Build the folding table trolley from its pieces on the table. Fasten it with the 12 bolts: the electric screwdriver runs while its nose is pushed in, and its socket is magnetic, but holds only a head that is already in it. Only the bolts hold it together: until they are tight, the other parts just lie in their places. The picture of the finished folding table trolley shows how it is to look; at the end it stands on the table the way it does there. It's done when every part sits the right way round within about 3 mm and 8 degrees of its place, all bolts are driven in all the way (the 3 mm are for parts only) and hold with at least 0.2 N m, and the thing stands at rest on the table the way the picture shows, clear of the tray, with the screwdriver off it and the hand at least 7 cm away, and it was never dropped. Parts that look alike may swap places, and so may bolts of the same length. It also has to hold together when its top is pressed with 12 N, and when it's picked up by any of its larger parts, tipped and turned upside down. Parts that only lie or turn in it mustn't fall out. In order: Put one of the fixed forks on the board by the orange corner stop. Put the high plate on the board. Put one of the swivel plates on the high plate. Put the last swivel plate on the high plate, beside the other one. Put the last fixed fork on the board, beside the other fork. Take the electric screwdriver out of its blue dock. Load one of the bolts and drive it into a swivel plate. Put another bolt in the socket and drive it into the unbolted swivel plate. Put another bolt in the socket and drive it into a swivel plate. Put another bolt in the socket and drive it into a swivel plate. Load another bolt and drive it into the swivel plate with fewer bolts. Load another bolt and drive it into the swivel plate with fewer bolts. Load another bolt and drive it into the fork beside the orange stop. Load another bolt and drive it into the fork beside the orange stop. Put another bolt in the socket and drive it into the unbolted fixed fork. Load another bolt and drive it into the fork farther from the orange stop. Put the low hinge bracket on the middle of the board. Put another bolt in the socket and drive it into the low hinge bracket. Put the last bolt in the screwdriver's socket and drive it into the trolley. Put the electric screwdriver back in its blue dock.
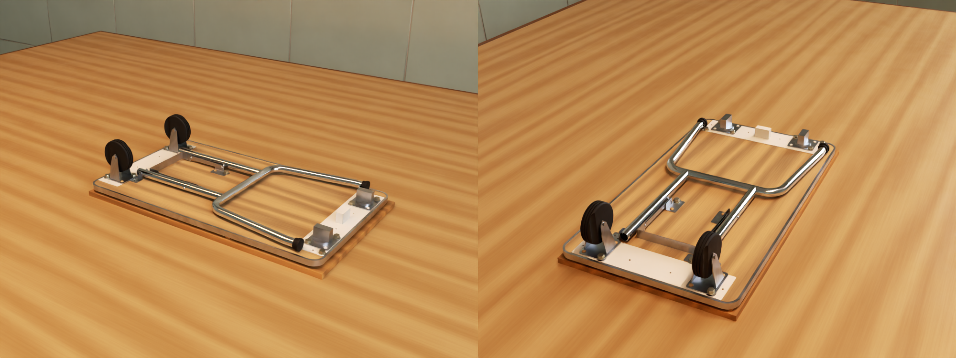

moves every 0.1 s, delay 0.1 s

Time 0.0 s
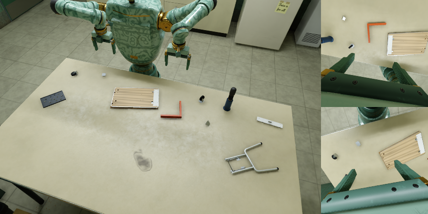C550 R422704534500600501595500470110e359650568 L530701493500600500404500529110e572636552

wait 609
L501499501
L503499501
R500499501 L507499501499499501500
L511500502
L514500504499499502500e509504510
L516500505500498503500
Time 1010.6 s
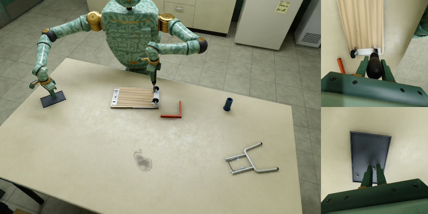C550 R327774505499600500423500563012e323701575 L496741513500600500530500595034e566691532

R505490506
R505493506500500500497
R504495504
R502498502500500500505
hold
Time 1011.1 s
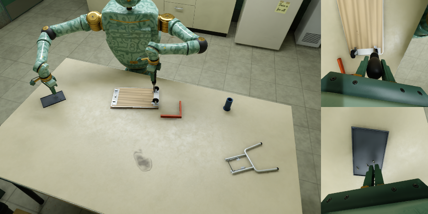C550 R329769508499600500423500563004e322699578 L496741513500600500530500595034e566691532

hold
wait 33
R500500501500499500500
R499502502500497500500
R499505502500494500500
R500507502500492500500
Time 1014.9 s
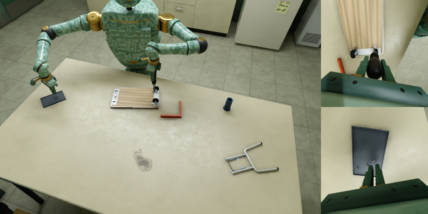C550 R329770508499600500421499562007e322699578 L496741513500600500530500595034e566691532

R501508501500492500500
R500508500500494500500
R500507500500496500500
R501506501
R501504501
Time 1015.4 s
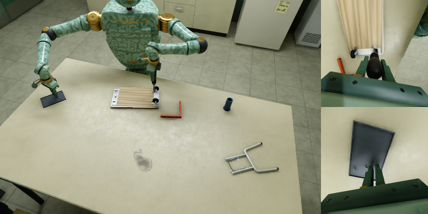C550 R328774508499600500414499552007e323701577 L496741513500600500530500595034e566691532

R500502500
hold
R500500500
R500500500500500500497
hold
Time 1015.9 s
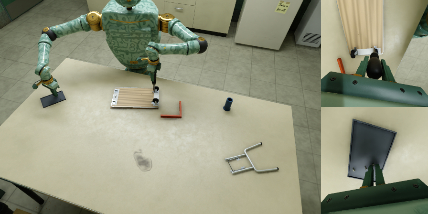C550 R329775508499600500414499552007e323701577 L496741513500600500530500595034e566691532

hold
hold
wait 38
R500498500
R500496500 L500500500
R502492500499499499500
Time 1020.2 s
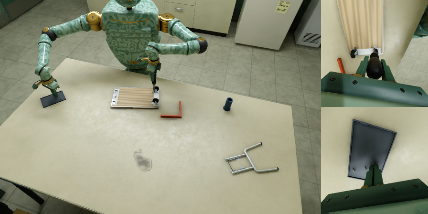C550 R329775508499600500414499552002e323701577 L496741513500600500530500595034e566691532

R505488501499498499500 L500501500
R510486501500496498500 L500502501
R517485500500492496500 L500503501
R526486499499488495500 L499504500
R532488499498486494500 L499504500
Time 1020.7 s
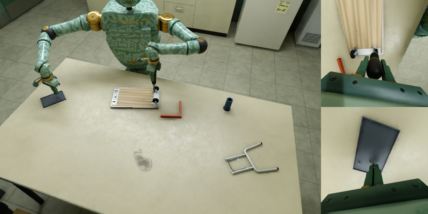C550 R333769508503600499411503545002e322699578 L496741514500600500530500595034e566692532

R535490498498485493500 L500504500
R536491498498484492500 L500505500
R537491498498484492500
R538492498497484492500e502499493 L500504500
R539493498496484492500
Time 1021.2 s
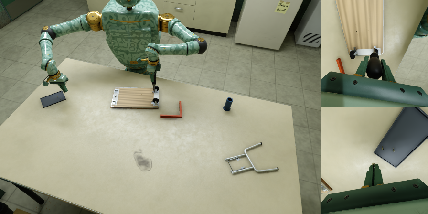C550 R351764507516599498403516518002e323700577 L496742514501600500530499595034e566692532

R538495500496485492500 L500505500
R538496500496484492500
R538495498495484492500 L500506500
R537495498495485493500
R537497499495485493500
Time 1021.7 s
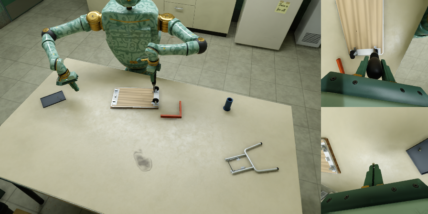C550 R372761507530595497405530487002e324701572 L496742514501600500530499595034e566692532

R537498498494485492500 L501506500
R537497498493485492500
R537497498493485493500
R537498497493486493500
R538499497492486492500 L500506500
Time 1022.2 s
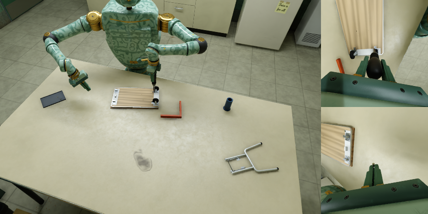C550 R392760506543590497418538458002e328705566 L496742514500600500530500595034e566692532

R538499498491486492500
R537498499491487493500e508507488
R536499499491487493500
R536499499491487492500
R536499499490487492500
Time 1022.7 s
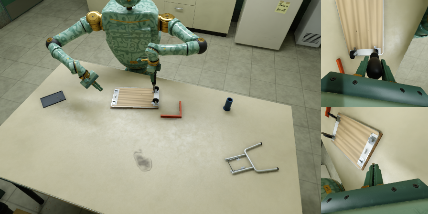C550 R412759505556583496438539432002e332710559 L496742514500600500530500595034e566693532

R536499499489487493500
R536498497489487493500
R536498496489488493500 L501505500
R535500497489489493500
R535501498489489493500
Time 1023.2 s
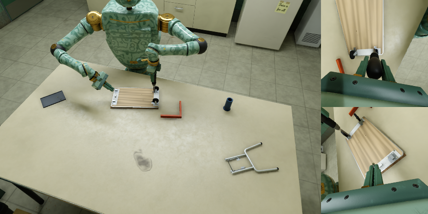C550 R431759504568573496462531413002e340717553 L496742514500600500530500595034e566693532

R536501497488489493500
R536501497487489493500
R536502498487489493500
R535504498488491493500
R532507499490492494500
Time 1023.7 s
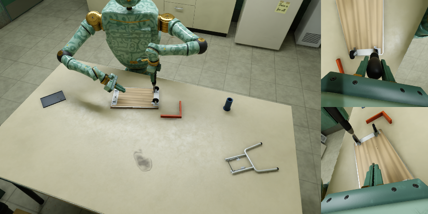C550 R451760503577563497485514402002e350725547 L496743514500600500529500596034e566693532

R527510500492494495500
R521514499494496497500
R516517498497498498500
R511517498
R506515500
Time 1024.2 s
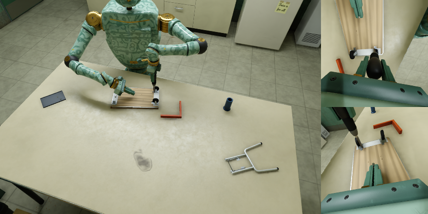C550 R464766502583556497496501400002e360732544 L496743514500600500530500595034e566693532

R503511500
R501507500
R501503500
hold
R500502501
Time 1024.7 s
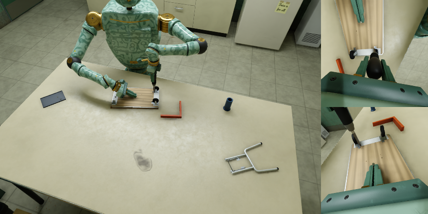C550 R466771502583556497496501400002e362734545 L496743514500600500530500595034e566693532

hold
R500502501500500501500
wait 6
L500503500
L501501500
L501498500
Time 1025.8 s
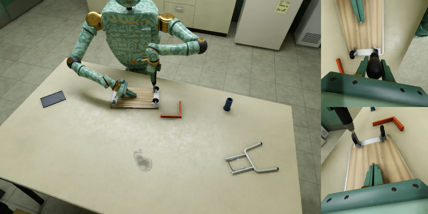C550 R466771502583556496495500400002e362734545 L496742514500600500530500595034e566693532

L501495500
L501490500
R500501500 L500482500
R500498500 L500476501
R499494500 L500475500500499501500
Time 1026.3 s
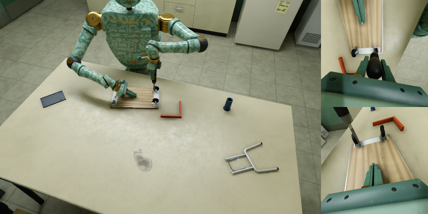C550 R466771502583556497496501400002e362734545 L497737514500600500530500595034e566690532

R496488500500502501500 L498476498501498502500
R491482500500505502500 L495478497502497504500
R483477500501509503500 L491484494503495507500
R476476500501512503500 L488489491504492509500
R473478500501513504500 L485493488505490511500
